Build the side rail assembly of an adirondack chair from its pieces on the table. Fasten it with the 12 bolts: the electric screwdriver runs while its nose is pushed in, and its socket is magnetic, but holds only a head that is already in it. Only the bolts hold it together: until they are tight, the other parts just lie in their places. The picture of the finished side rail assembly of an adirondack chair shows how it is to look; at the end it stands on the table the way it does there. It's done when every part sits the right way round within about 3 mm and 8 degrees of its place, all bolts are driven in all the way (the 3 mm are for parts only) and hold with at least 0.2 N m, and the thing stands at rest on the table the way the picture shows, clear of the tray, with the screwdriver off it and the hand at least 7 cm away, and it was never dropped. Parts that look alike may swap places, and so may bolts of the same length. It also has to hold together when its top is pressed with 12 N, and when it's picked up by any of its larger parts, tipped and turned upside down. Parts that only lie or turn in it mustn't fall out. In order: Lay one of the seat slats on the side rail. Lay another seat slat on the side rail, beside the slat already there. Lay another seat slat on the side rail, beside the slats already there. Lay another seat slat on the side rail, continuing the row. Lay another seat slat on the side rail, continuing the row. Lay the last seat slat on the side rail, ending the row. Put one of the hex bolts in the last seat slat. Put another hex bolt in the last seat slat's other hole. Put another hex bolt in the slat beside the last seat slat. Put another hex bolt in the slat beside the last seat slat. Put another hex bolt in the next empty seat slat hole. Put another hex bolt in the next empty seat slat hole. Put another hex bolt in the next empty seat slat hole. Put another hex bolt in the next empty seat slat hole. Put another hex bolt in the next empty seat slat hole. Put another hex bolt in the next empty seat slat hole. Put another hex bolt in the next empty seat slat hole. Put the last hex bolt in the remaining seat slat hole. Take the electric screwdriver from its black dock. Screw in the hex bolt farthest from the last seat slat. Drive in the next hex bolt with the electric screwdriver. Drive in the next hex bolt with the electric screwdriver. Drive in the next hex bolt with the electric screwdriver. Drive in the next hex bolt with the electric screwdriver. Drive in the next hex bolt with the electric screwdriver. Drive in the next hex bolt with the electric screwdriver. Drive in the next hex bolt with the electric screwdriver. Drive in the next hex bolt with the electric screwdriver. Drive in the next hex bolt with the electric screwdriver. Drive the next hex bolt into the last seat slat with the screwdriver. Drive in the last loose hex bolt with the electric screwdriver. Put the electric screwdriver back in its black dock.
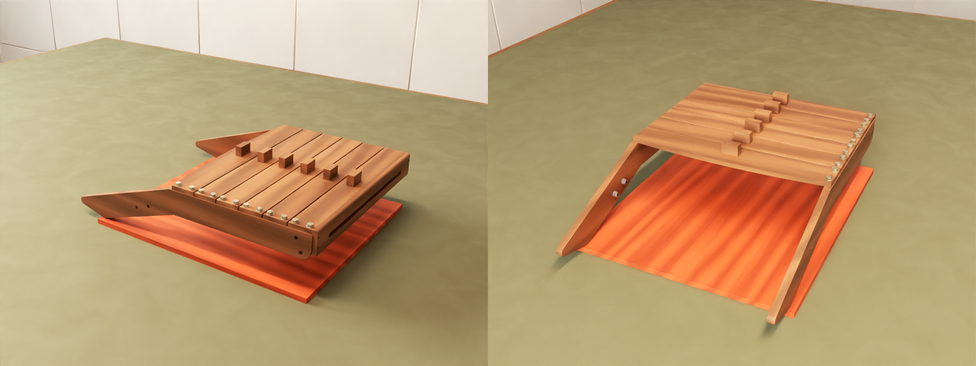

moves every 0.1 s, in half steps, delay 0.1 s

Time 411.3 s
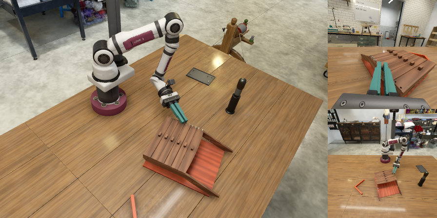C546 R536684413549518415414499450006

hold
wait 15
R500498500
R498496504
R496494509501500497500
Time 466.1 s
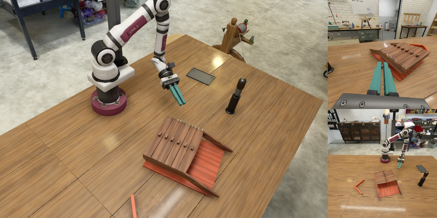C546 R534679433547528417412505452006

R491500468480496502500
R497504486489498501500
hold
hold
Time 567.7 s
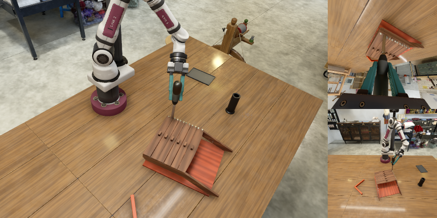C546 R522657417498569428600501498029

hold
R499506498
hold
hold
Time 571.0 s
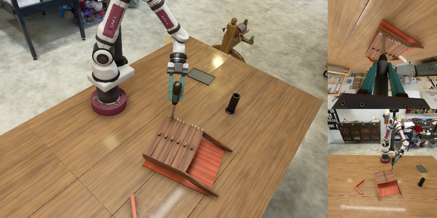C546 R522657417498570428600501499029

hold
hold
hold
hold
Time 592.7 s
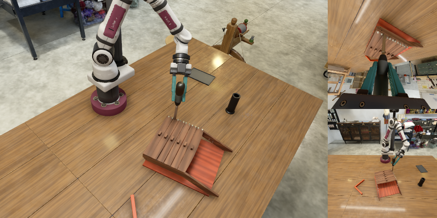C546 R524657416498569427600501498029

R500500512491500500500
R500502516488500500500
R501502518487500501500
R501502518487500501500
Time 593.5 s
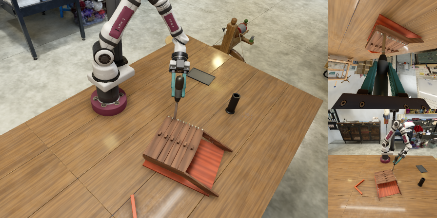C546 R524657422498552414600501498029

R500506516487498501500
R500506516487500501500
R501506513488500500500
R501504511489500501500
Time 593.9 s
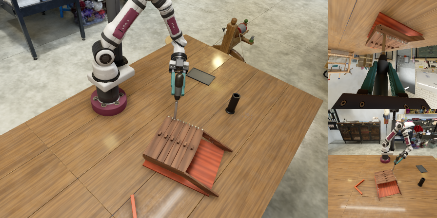C546 R525658427498539408600501498029

R501500506493500499500
R499496503496500500500
R499488498
R501482493504500500500
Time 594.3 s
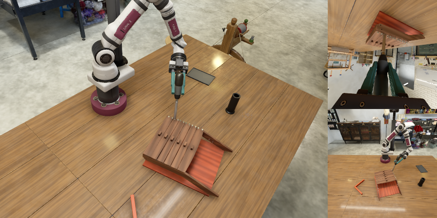C546 R525657428498534406600501498029

R500482488511500499500
R501486486512500498500
R502488476520500495500
R504486466531498494500
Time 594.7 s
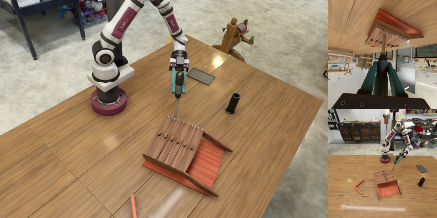C546 R525654425498542409600500498029

R503484461537498493500
R505486460537498493500
R504490466531500494500
R501494474523500496500
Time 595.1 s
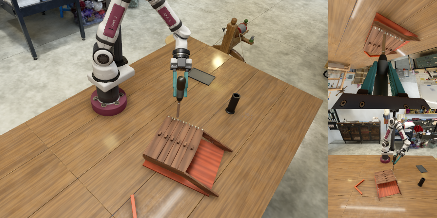C546 R525652417501563423600496498029

R503496485512500498500
hold
hold
hold
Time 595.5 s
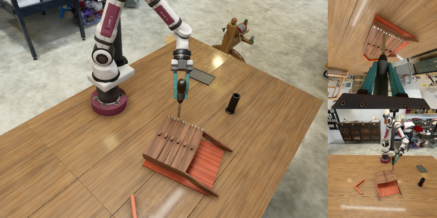C546 R526651413502572430600494498029

R500498500
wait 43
R500502500
R500504500
R499506498
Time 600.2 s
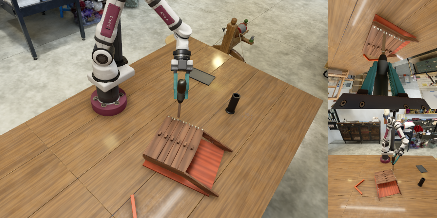C546 R526651413502571430600494498029

R499508498
R499510498
R498510501
R498508501
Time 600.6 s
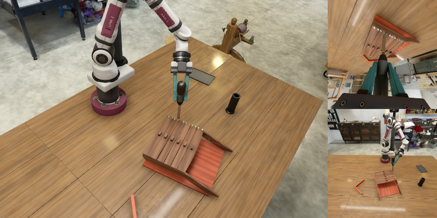C546 R526653413502571430600494498029

R500506500
R500506500
R501504502
R503502501499498503500
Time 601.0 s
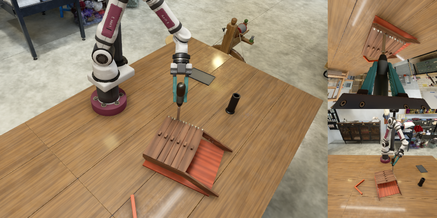C546 R526655413502571430600494498029

R505500502498500505500
R505500504498500505500
R505500504498500504500
R505498504498500504500
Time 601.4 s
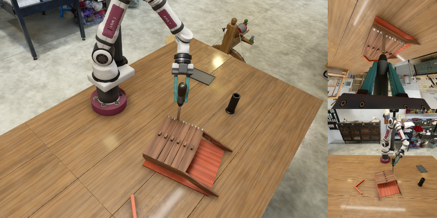C546 R527655413500571429600497498029

R506498503498500505500
R504500502
R503502501499500503500
R501502502
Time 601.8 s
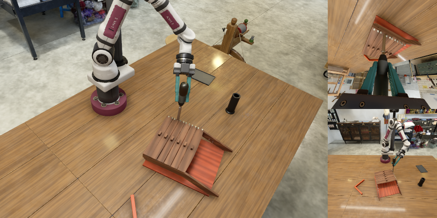C546 R528655414498570428600500498029

hold
R500504500
R500506500
hold
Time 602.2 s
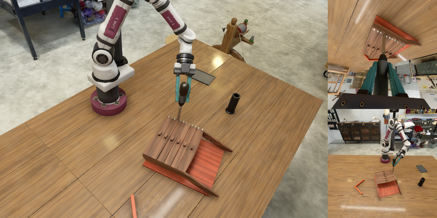C546 R528656414498569428600501498029

R500504500
hold
R500506500
hold
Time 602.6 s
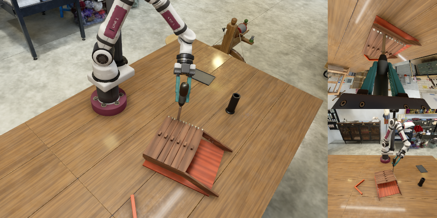C546 R528656414498569428600501498029

hold
hold
R499506498
hold
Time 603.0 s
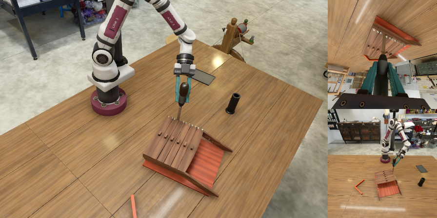C546 R528656414498569428600501498029

hold
R500506500
hold
hold
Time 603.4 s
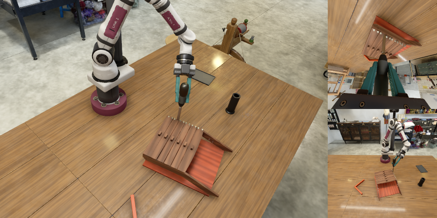C546 R528656414498569428600501498029

hold
hold
R499506498
hold
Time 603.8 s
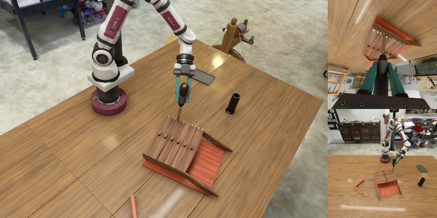C546 R528656414498570428600501498029

hold
hold
hold
R500506500
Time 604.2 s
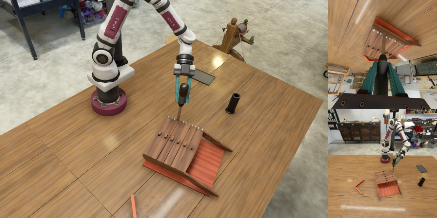C546 R528657414498570428600501498029

hold
hold
R499506498
hold
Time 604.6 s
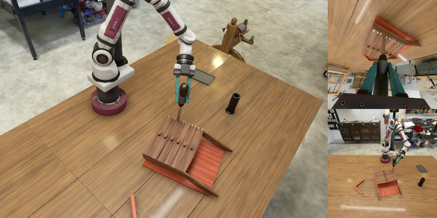C546 R528657414498569428600501498029

hold
hold
hold
R499506498
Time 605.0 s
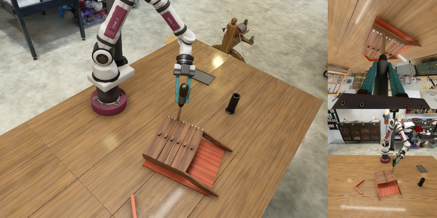C546 R528657414498570428600501498029

hold
R500506500
hold
hold
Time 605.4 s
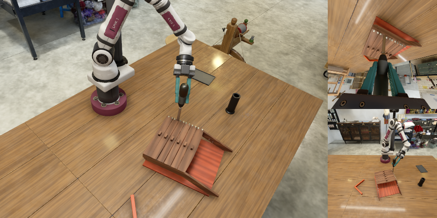C546 R528657414498570428600501498029

R499506498
hold
hold
hold
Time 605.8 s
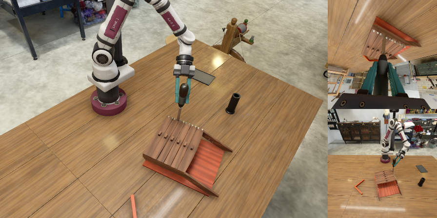C546 R528657414498570428600501498029

hold
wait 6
R499502498
R499500498
R499498498
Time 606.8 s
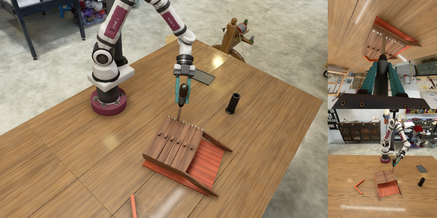C546 R528657414498570428600501498029

hold
hold
R499506498
R499508498
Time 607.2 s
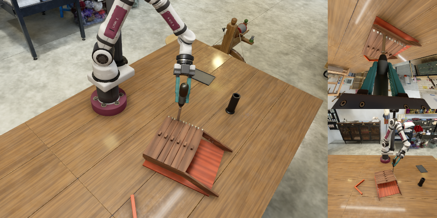C546 R528657414498570428600501498029

R499508498
hold
R499506498
R499506498500500500500
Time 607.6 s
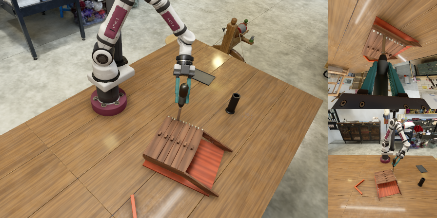C546 R528657414498570428600501498029

R499506498
hold
hold
hold
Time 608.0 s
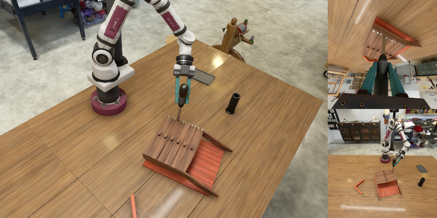C546 R528657414498570428600501498029

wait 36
R500502500
R499498503498500501500
R499498507496500500500
R499498510493500499500
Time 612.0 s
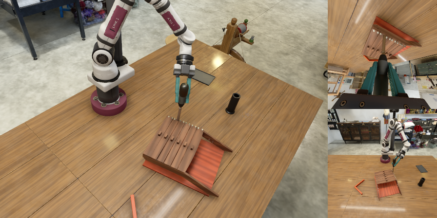C546 R528657414498569428600501498029

R501498513491500500500
R500500516489500501500
R501500518487500501500
R499500519487500501500
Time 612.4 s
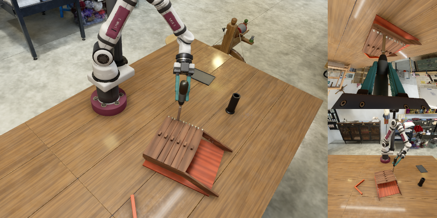C546 R528656417498564423600501498029

R499502519487502501500
R501502518487500501500
R501502518487500501500
R501504518485500502500
